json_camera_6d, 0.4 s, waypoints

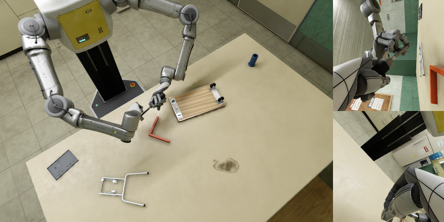R -144 26 1175, 38 29 88, -42 -79 44, 0, tips 19 45 123, 20 57 123, 7 47 74, -11 45 66. L -14 -13 1143, 34 93 -13, 76 -19 63, 0, tips 25 -81 121, 25 -84 101, 6 -55 88, -12 -42 79. Base. Camera 1894, -5 -47 -88
{"right": {"position": [-0.144, 0.026, 1.175], "rotation": [-0.826, 0.533, 0.182, -0.415, -0.794, 0.443], "gripper": 0.000, "thumb": [0.019, 0.045, 0.123], "index": [0.020, 0.057, 0.123], "middle": [0.007, 0.047, 0.074], "ring": [-0.011, 0.045, 0.066]}, "left": {"position": [-0.014, -0.013, 1.143], "rotation": [-0.559, 0.316, 0.766, 0.756, -0.186, 0.628], "gripper": 0.000, "thumb": [0.025, -0.081, 0.121], "index": [0.025, -0.084, 0.101], "middle": [0.006, -0.055, 0.088], "ring": [-0.012, -0.042, 0.079]}, "base": [0.000, 0.000, 0.000]}

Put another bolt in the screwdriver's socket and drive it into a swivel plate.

{"right": {"position": [-0.144, 0.025, 1.174], "rotation": [-0.832, 0.509, 0.219, -0.274, -0.721, 0.636], "gripper": 0.001, "thumb": [0.019, 0.048, 0.122], "index": [0.019, 0.055, 0.122], "middle": [0.007, 0.047, 0.074], "ring": [-0.011, 0.044, 0.067]}, "left": {"position": [-0.014, -0.018, 1.156], "rotation": [-0.661, 0.227, 0.716, 0.627, -0.358, 0.692], "gripper": 0.000, "thumb": [0.029, -0.095, 0.110], "index": [0.025, -0.078, 0.101], "middle": [0.006, -0.054, 0.084], "ring": [-0.012, -0.044, 0.074]}, "base": [0.000, -0.001, 0.000]}
